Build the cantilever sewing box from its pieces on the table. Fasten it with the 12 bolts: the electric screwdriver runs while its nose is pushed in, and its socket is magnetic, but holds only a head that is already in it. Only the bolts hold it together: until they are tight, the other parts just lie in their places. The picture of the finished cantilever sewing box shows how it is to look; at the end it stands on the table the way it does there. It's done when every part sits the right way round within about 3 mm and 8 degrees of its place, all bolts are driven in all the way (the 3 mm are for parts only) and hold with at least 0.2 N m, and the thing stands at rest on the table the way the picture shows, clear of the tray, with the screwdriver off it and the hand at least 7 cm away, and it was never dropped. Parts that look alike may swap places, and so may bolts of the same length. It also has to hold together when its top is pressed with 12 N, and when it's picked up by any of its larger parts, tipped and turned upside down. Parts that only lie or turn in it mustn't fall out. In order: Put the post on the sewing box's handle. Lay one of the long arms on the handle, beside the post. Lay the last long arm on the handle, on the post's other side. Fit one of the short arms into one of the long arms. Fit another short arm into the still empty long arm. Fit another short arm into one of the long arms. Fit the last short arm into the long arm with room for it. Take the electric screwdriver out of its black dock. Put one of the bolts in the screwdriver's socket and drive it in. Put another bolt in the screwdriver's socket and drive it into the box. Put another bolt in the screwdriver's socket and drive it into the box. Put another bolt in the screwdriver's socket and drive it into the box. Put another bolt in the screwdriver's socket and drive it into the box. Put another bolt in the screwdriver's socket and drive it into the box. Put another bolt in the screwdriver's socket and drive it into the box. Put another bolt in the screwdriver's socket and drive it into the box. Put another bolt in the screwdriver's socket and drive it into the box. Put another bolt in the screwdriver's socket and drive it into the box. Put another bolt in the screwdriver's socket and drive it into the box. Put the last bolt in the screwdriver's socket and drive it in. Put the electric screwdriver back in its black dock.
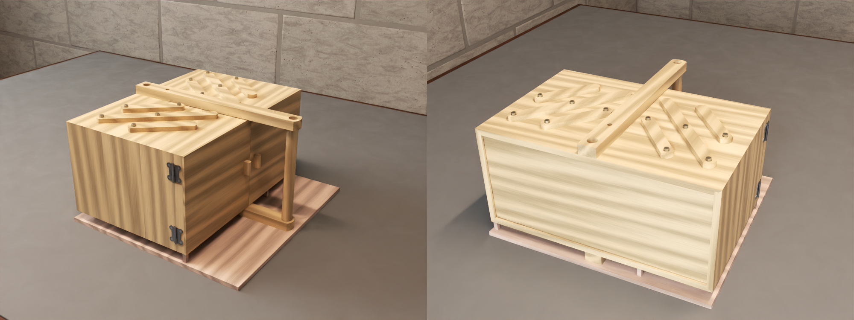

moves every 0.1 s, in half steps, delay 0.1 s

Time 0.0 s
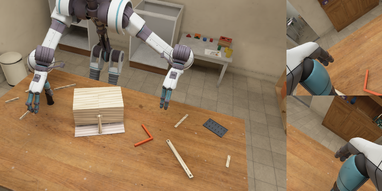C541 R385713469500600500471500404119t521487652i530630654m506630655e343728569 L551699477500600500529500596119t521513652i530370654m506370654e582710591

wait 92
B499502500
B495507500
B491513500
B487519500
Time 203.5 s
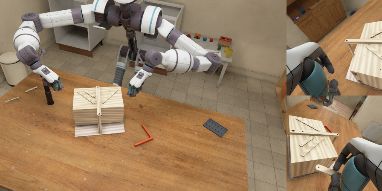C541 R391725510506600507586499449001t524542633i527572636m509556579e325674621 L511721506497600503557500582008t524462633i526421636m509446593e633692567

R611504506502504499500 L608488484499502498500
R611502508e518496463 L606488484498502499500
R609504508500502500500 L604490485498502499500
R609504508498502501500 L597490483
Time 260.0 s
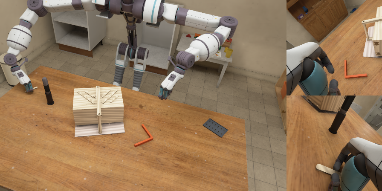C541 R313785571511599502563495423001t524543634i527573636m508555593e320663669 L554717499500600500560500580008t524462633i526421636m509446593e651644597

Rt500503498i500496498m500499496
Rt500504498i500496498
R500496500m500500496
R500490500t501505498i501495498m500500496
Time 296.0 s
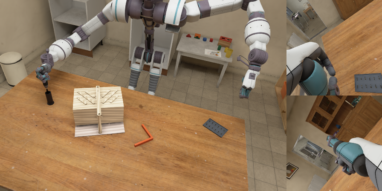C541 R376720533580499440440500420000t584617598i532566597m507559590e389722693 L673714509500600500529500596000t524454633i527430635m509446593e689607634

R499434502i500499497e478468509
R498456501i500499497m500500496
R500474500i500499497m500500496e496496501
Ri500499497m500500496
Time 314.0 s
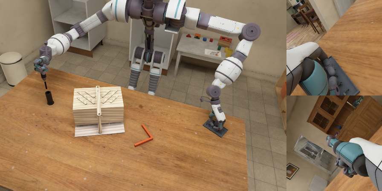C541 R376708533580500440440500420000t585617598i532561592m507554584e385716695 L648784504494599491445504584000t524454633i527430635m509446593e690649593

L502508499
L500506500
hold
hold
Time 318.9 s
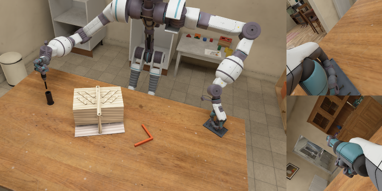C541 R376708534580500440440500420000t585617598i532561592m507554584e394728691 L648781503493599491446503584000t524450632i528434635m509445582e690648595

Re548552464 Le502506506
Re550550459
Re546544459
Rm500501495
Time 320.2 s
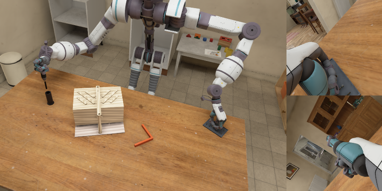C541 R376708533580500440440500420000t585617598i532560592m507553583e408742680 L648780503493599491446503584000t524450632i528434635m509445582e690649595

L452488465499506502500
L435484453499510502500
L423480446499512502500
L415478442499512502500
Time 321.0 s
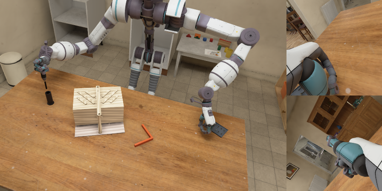C541 R376708533580500440440500420000t585617598i532560592m507553583e407742680 L621774485488599491457503590000t524450632i528434635m509445582e683653578

R510484499501498502500 L410476452497512505500
R518466497501496502500 L410476461500512506500
R529446493500496500500 L407474464500512506500
R541430490500494500500 L404472467500512508500e465500446
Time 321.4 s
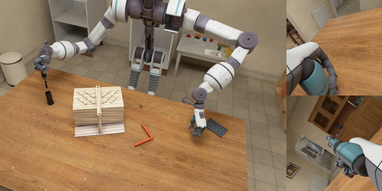C541 R378705533581500441441500419000t585617598i532560592m507553583e406741680 L602769475484598491465503594000t524450632i528434635m509445582e677654566

R554418485501492502500 L398472468499512509500
R560412484499490502500 L398470468499512509500
R564412484498490501500m501501495 L399472472501512510500e459498448
R567418486500490500500 L400470474501512510500
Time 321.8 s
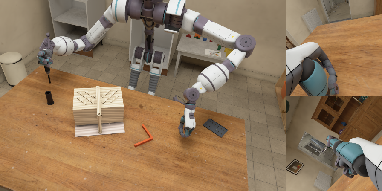C541 R388689530584499445445500416000t585617598i532560592m507553583e400737679 L581763468478597492473501596000t524450632i528434635m509445582e669654555

R571422485500490500500 L401468478501512510500
R574428482498492501500 L402464482502512512500e460494458
R580438480498492501500 L404460486502512512500t501497499i501503499m500499498
R588446479498490501500 L404456488500512515500
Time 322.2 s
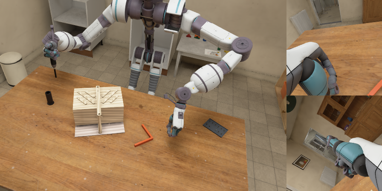C541 R403673527587498451451499413000t585617598i532560592m507553583e393732674 L560757463470595496481498598000t524450632i528434635m509445582e661654545

R594456478500490500500 L406462495503512516500m500499497e464494465
R597460476500490500500 L407462497503512516500
R599462476498490501500m500501495 L405456498503512516500i500502499m500501500
R600466478498490501500 L408450499503512518500e465490473
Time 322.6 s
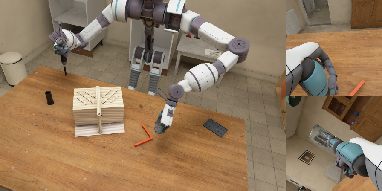C541 R422663523591497458458499409000t585617598i532560592m507553583e388728667 L540748462461592500490496599000t524450633i528434635m509444579e653652537

R602472477500490500500 L410446498504512520500m500501502
R600478478500492500500e511508440 L412440500503512522500m500500502
R599490476501492502500 L418442506505512522500e475488480
R603496473499492502500 L423436507503514524500
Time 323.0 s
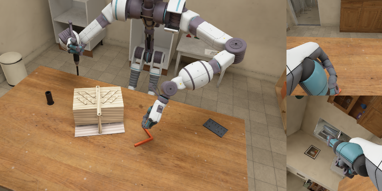C541 R443657518593496465465499407000t585617598i532560592m507553582e389728655 L520737462449586506499492600000t524450633i528434635m509445581e646650532

R605494474498490501500 L428428505504514528500
R608502477500490500500 L437434507507512529500e487486491
R608500477498492501500 L447432506506512532500
R608498477499492502500 L462434505505512536500
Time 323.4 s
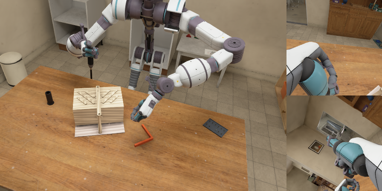C541 R465657513596495471471498404000t585617598i532560592m507552582e395732641 L504723464436575515510490599000t524450633i528434635m509445582e642647529

R605500474501492502500 L479440506505512538500
R593496476500492500500 L493446504506508534500e513478509
R572500482498494501500 L505462503504506528500
R553500488499496502500 L507476502503504522500
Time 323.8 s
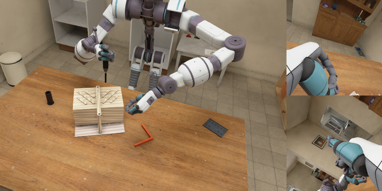C541 R486657508597495477477498403000t585617598i532560592m507552582e405737627 L498710465421558523521490597000t524450633i528434635m509445582e643644530

R545500490501496502500 L506482505502502520500e495452497
R555498487501496502500e534512462 L511478503502502520500
R576500483498494501500 L530478497502502529500
R598504478498492501500 L551488497504500534500e519488513
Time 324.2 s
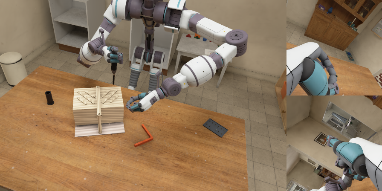C541 R497657506598494481480497402000t585617598i532560592m507552582e412739620 L499704466414544525524492597000t524450633i528434635m509445582e643635530

R606500478499490502500 L565494501504498539500e547544530
R606506478501490502500 L577510506502496539500e563582541
R600508478500490500500 L583524510501494537500
R594508478498492501500 L584530514500492535500
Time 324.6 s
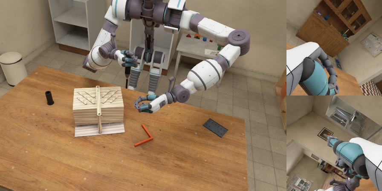C541 R518658502599494488487496401000t585617598i532560592m507552582e425741609 L511702466405521525525497597000t524450633i528434635m509445582e650640535

R592506478498492501500e541488456 L584536516500490535500
R595510477498492501500e517472453 L586552520502488533500
R601514475498490501500e498460444 L585560526501486531500
R603520473499488502500e496456439 L583568531502484527500
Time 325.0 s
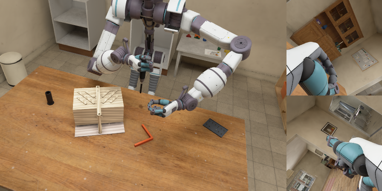C541 R538660497600493494494495400000t585617598i532560592m507552582e434740599 L528708469402498518518502598000t524450633i528434635m509445582e659652543

R603522473499488502500e501454435 L580572536501484525500
R601520473498488501500 L577568541501484523500
R594522473500488500500e532468446 L572564543502484520500
R589520475500488500500 L567556540501484518500
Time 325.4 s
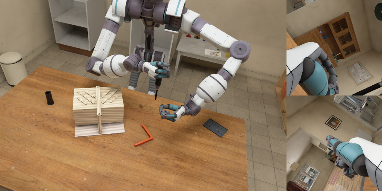C541 R559664492600493504503494400000t585617598i532560592m507552582e436731586 L545721475402481507506503600000t524450633i528434635m509445582e663661549

R569518481498490501500 L554542532500488515500
R550522487498492501500 L538530522502492512500
R525518492 L520510511500494508500
R510510497501498502500 L508500506
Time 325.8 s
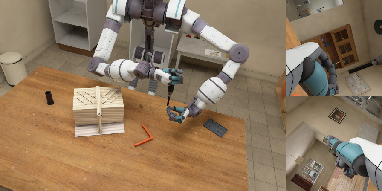C541 R575669488599492512511493401000t585617598i532560592m507552582e441725578 L557729481404471498497503600000t524450633i528434635m509445582e665667553

R502506501
L501498502
hold
L500500500
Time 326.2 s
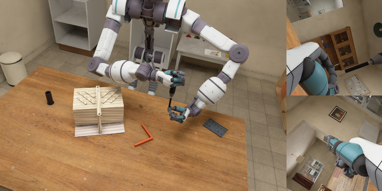C541 R576670488599492513512494401000t585617598i532560592m507552582e442725577 L558729482405469496495503600000t524450633i528434635m509445582e666667554

hold
R498498501498500501500
hold
hold
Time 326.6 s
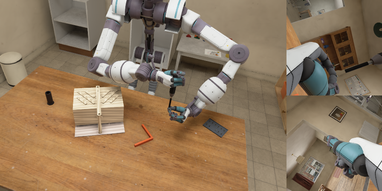C541 R576670488599491513512493401000t585617598i532560592m507552582e442725577 L558729482405469496495503600000t524450633i528434635m509445582e666667554

R500500500499500502500
hold
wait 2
R501498504501494502500e486486490 L500500500500502500500
R498500507501484502500e475468480
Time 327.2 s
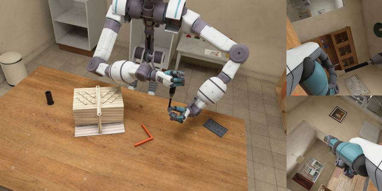C541 R576671488599492513512493401000t585617598i532560592m507552582e441725577 L558729482405469496495503600000t524450633i528434635m509445582e666667554

R494502508501476504500 L500500500500504500500
R490502509501470504500 L498498499500506500500
R489502512501466504500e514496490 L498500499500508500500
R490502514501464502500e527506492 L499498498500508500500
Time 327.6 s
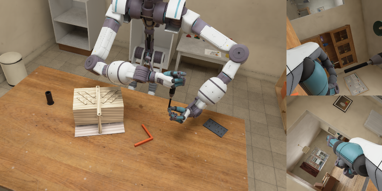C541 R575671491595493530529495405000t585617598i532560591m507552582e438719574 L558729482405469500499503600000t524450633i528434635m509445582e666667553

R490502514499464502500 L502498499499506498500
R489504512499464502500m500501495
R486504510501466502500 L500500500
R488502510501466502500
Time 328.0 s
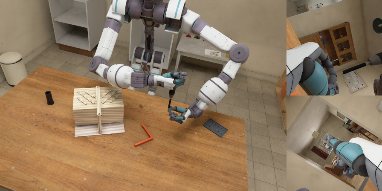C541 R572672494585493552552495415000t585617598i532560591m507552582e444721572 L558729482405470503502503600000t524450633i528434635m509445582e666667553

R488502510501464504500e525472472
R488502508499464504500
R487502506499466504500
R493502504499478502500
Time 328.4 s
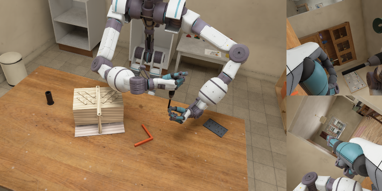C541 R569673497570493571571497429000t585617598i532560591m507552581e450717567 L558729481405470503502503600000t524450633i528434635m509445582e665667553

hold
hold
hold
hold
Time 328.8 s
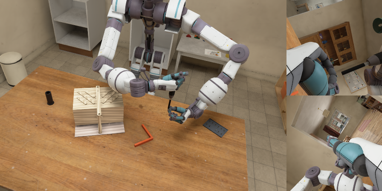C541 R568673498566493575575497434000t585617598i532560591m507552581e453714564 L558729482405470503502503600000t524450633i528434635m509445582e665667553

hold
R500498500
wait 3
R501504502
R502514501502500499500
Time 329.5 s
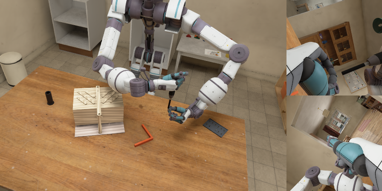C541 R568673498566493575575497434000t585617598i532560591m507552581e453714564 L558729482405470503502503600000t524450633i528434635m509445582e665667553

R502520501e504510505
R502516501
hold
R502502501
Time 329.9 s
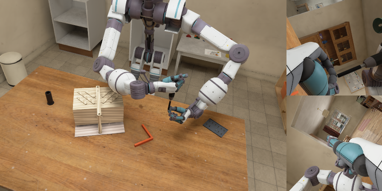C541 R568676498566491575575498434000t585617598i532560591m507552581e453716566 L558729482405470503502503600000t524450633i528434635m509445582e666667553

hold
R505502503
R506500505
R506498505
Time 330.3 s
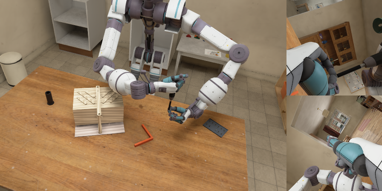C541 R569677498565492575575498434000t585617598i532559591m507552581e454716566 L558729482405470503502503600000t524450633i528434635m509445582e665667553

R503498503
hold
R500498500499500498500
R500498500
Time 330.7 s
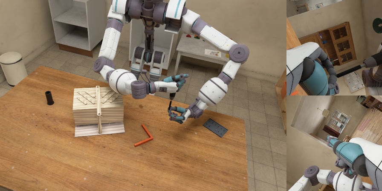C541 R570677499565492575575498434000t585617598i532559591m507552581e454716566 L558729482405470503502503600000t524450633i528434635m509445582e666667553

hold
Rm500501495
hold
R500500500 L501498502505500494500
Ri500500496 L501498504512500486500
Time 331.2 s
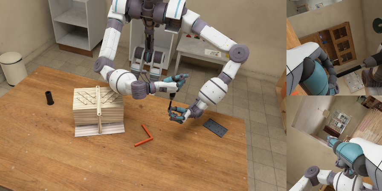C541 R570677498565491575575497434000t585617598i532559591m507551581e454717566 L558729482405470503502503600000t524450633i528434635m509445582e666667553

R498500501 L503496503514500479500
Re494496500 L503496503514500479500
R503498497500514500500 L503496503511500482500
R512500492500530500500 L502496501508500485500
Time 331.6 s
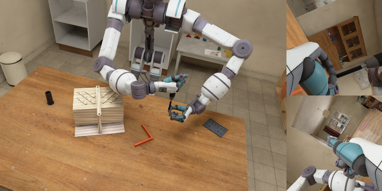C541 R570677498566491575575497434000t585617598i532559591m507551581e454716566 L558729482402482500502492600000t524450633i528434635m509445582e670662558

R514502491500540500500 L501498502505502490500
R514500491500542500500
R514498490500542500500e461518529 L500498500
R514500490499540498500 Lt501497498i500503499m500500499
